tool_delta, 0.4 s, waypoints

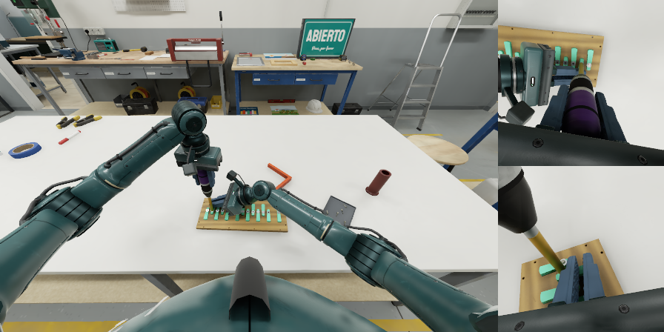R -129 523 379, -85 51 15, 17 0 99, 8. L -132 382 355, 0 100 2, -99 -1 17, 32. Base. Head 0 42. Camera 556, 0 67 74, 100 0 0

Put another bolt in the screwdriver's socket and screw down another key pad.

R499500501500501500501 L500500505500500500468 B500500500
